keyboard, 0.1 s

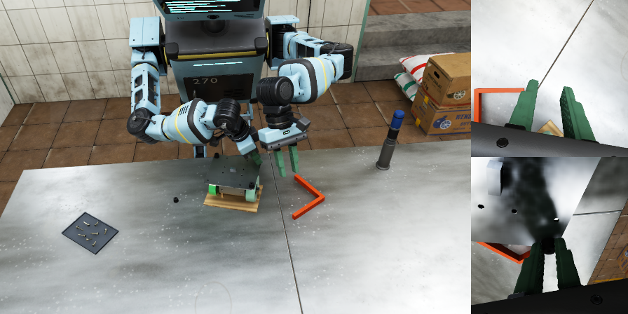R 45 816 883, 42 90 10, -24 0 97, 15. L 118 695 706, 18 90 -40, -91 0 -41, 27. Base. Camera 948, -2 67 74, 100 3 0

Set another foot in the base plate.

R> z12
